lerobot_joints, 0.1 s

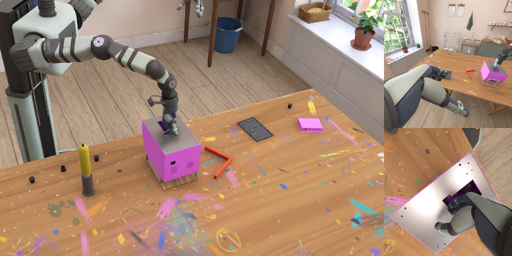R joints 107 -13 -54 43 -62 -35 -79, 661 -266 188, 54 -56 -62, -38 49 -78, 22, tips 12 15 104, 13 63 105, 5 36 62, -8 32 57. L joints 140 57 22 61 -11 -71 -10, 550 378 390, -16 -77 -61, -98 21 0, 81, tips 13 10 103, 18 -89 104, 3 -89 105, -11 -90 102. Torso joints 706. Base. Camera 939 -1456 1218, -14 76 -63, 97 23 7
{"right_j1.pos": 106.8, "right_j2.pos": -12.9, "right_j3.pos": -53.9, "right_j4.pos": 42.7, "right_j5.pos": -61.7, "right_j6.pos": -35.3, "right_j7.pos": -79.2, "right_grip.pos": 27, "right_thumb_x.pos": 12.5, "right_thumb_y.pos": 15.1, "right_thumb_z.pos": 104.2, "right_index_x.pos": 12.5, "right_index_y.pos": 63.1, "right_index_z.pos": 105.1, "right_middle_x.pos": 5.4, "right_middle_y.pos": 36.4, "right_middle_z.pos": 61.9, "right_ring_x.pos": -8.1, "right_ring_y.pos": 32.3, "right_ring_z.pos": 56.6, "left_j1.pos": 140.4, "left_j2.pos": 57.0, "left_j3.pos": 21.9, "left_j4.pos": 60.9, "left_j5.pos": -10.9, "left_j6.pos": -70.9, "left_j7.pos": -9.9, "left_grip.pos": 100, "left_thumb_x.pos": 12.6, "left_thumb_y.pos": 10.3, "left_thumb_z.pos": 103.3, "left_index_x.pos": 17.7, "left_index_y.pos": -89.0, "left_index_z.pos": 104.3, "left_middle_x.pos": 3.4, "left_middle_y.pos": -89.5, "left_middle_z.pos": 105.3, "left_ring_x.pos": -10.6, "left_ring_y.pos": -90.1, "left_ring_z.pos": 102.1, "t1.pos": 706.2, "forward.pos": 0.0, "left.pos": 0.0, "turn_left.pos": 0.0}

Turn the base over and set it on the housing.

{"right_j1.pos": 106.8, "right_j2.pos": -13.7, "right_j3.pos": -54.3, "right_j4.pos": 43.4, "right_j5.pos": -61.8, "right_j6.pos": -35.0, "right_j7.pos": -79.3, "right_grip.pos": 27, "right_thumb_x.pos": 12.6, "right_thumb_y.pos": 14.8, "right_thumb_z.pos": 104.3, "right_index_x.pos": 13.2, "right_index_y.pos": 63.7, "right_index_z.pos": 104.8, "right_middle_x.pos": 5.4, "right_middle_y.pos": 36.6, "right_middle_z.pos": 61.4, "right_ring_x.pos": -8.4, "right_ring_y.pos": 33.4, "right_ring_z.pos": 59.0, "left_j1.pos": 140.1, "left_j2.pos": 57.0, "left_j3.pos": 22.1, "left_j4.pos": 60.6, "left_j5.pos": -10.9, "left_j6.pos": -71.0, "left_j7.pos": -9.8, "left_grip.pos": 100, "left_thumb_x.pos": 12.6, "left_thumb_y.pos": 10.3, "left_thumb_z.pos": 103.3, "left_index_x.pos": 17.8, "left_index_y.pos": -89.0, "left_index_z.pos": 104.3, "left_middle_x.pos": 3.4, "left_middle_y.pos": -89.5, "left_middle_z.pos": 105.3, "left_ring_x.pos": -10.6, "left_ring_y.pos": -90.1, "left_ring_z.pos": 102.1, "t1.pos": 705.9, "forward.pos": -0.1, "left.pos": -0.1, "turn_left.pos": 0.0}
